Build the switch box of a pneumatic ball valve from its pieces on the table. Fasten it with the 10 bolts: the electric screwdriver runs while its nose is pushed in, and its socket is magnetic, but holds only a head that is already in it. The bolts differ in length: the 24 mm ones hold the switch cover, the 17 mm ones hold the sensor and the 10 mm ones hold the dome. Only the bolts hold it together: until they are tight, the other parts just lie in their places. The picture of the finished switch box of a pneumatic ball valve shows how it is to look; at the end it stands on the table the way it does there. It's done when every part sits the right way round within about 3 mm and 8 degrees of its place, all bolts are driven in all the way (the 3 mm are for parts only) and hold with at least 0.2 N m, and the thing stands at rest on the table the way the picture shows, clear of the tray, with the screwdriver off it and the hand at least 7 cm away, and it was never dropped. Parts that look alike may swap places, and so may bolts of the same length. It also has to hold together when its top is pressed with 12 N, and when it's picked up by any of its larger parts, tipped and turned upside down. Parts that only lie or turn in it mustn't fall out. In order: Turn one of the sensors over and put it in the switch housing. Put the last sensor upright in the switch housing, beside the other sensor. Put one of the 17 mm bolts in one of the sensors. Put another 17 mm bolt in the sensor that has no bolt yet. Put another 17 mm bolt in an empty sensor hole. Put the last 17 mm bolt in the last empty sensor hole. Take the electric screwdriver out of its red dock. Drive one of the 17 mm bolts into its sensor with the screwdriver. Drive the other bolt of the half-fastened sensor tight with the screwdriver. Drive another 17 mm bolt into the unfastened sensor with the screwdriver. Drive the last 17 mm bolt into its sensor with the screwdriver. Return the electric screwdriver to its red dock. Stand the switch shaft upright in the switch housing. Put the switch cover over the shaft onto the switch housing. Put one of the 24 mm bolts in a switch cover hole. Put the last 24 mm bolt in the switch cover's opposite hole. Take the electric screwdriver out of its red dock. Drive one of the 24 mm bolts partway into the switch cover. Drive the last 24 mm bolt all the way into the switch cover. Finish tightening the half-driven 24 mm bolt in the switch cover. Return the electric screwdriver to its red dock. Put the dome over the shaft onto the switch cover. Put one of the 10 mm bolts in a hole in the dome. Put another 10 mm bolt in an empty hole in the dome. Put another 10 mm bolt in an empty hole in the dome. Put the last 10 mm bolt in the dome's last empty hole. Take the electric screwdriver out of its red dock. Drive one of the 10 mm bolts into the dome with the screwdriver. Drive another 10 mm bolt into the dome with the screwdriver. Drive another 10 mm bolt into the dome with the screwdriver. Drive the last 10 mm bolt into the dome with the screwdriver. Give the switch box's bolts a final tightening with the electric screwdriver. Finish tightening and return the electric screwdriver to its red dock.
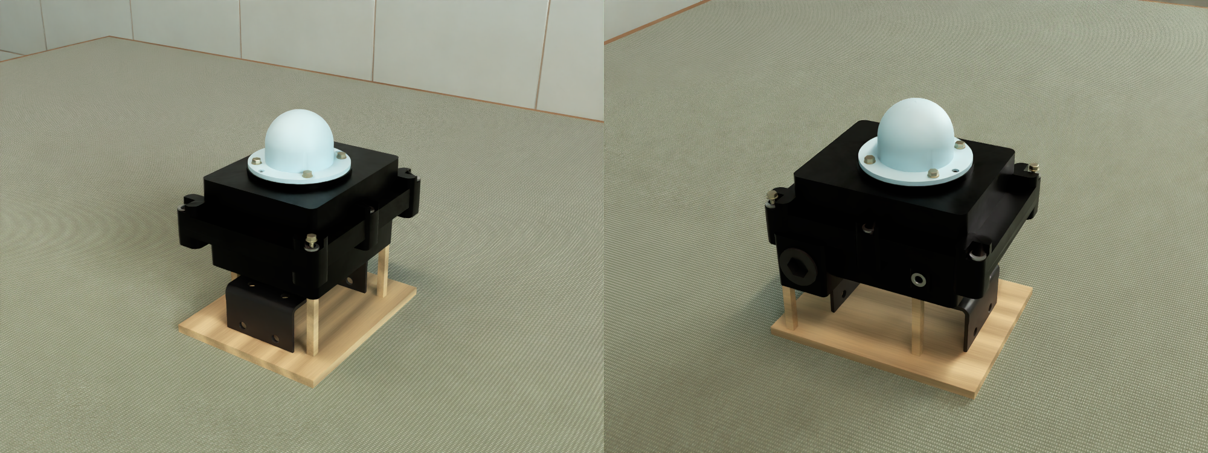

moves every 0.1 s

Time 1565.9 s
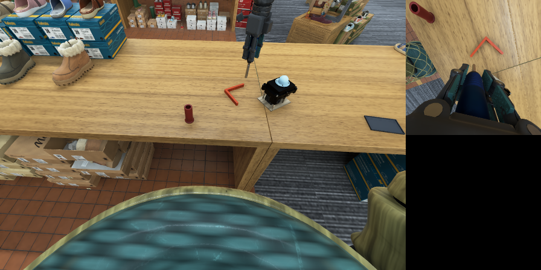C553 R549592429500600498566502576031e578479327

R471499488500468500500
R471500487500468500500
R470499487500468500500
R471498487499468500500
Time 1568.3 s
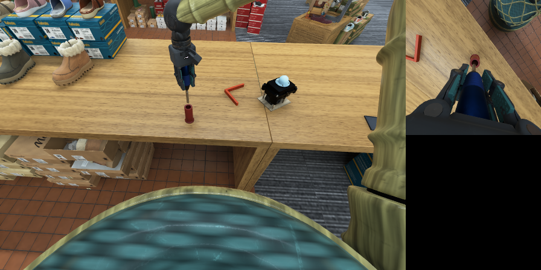C553 R481606399501600502413502451031e577499344

R499506499500499500500
hold
hold
hold
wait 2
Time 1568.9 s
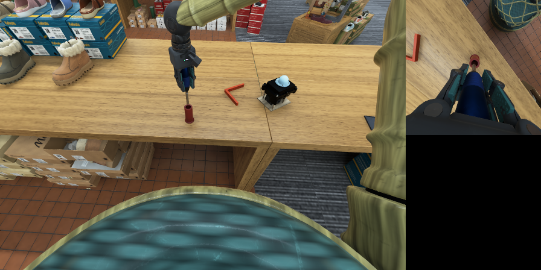C553 R481607399501600502413502451031e577500345

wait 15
R500504499
R500513498
R499522497
R499528498
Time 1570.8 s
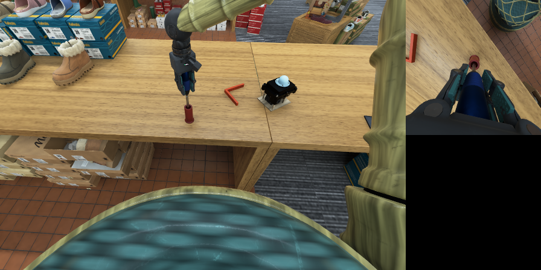C553 R481612398501600502413502451031e576502346

R499531498
R500532499e496516510
R501530500
R500525500
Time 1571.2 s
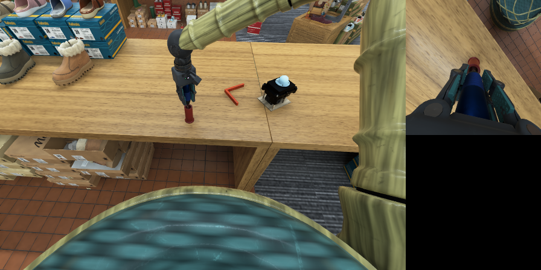C553 R481626398501600502413502451031e573508350

R499517500
R500511500
R501506500
R500502500
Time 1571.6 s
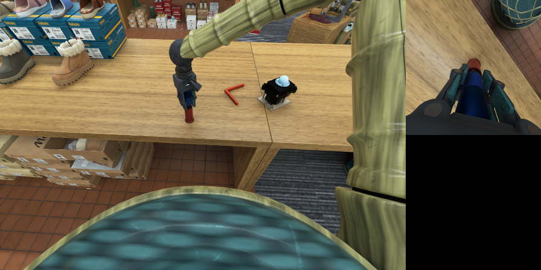C553 R481632398501600502413502451031e572511352

hold
hold
hold
R499500500500500500529
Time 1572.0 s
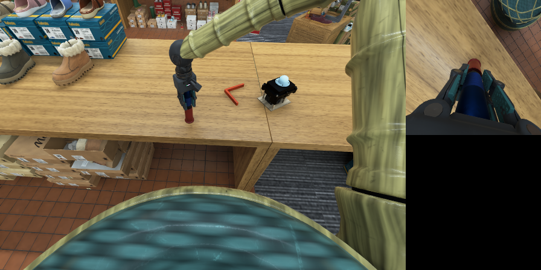C553 R481632398501600502413502451031e572511352

hold
hold
hold
R500495499
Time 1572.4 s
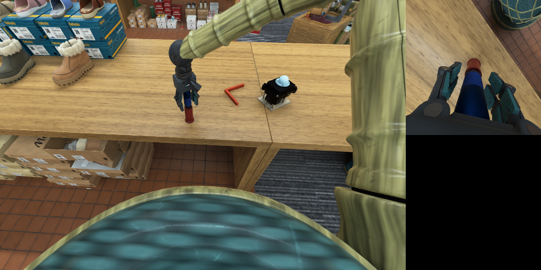C553 R481632398501600502413502451060e571511352

R500486499
R500473499
R501461498e511483489
R501456498
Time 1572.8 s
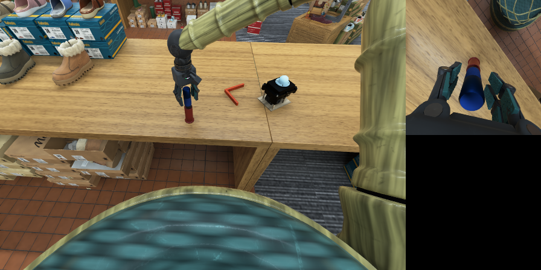C553 R481622398501600502413502451060e574506349

R500458499500500500500
R499466500
R499478500
R500489500
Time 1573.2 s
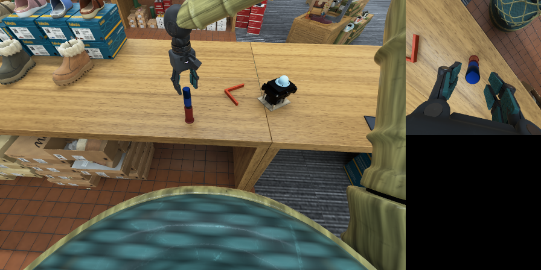C553 R481607398501600503413502451060e577499345

R500496500
hold
hold
hold
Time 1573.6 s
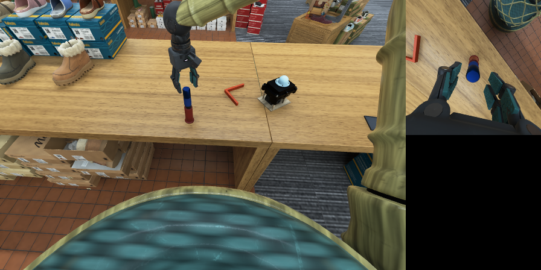C553 R481606398501600502413502451060e577499344

hold
hold
hold
hold
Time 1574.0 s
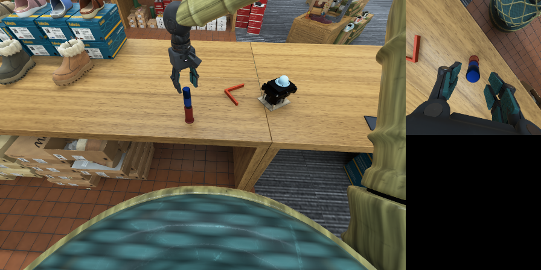C553 R481606398501600502413502451060e577499344

hold
hold
hold
hold
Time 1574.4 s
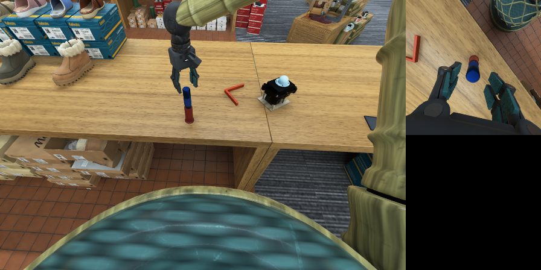C553 R481606398501600502413502451060e577499344

done
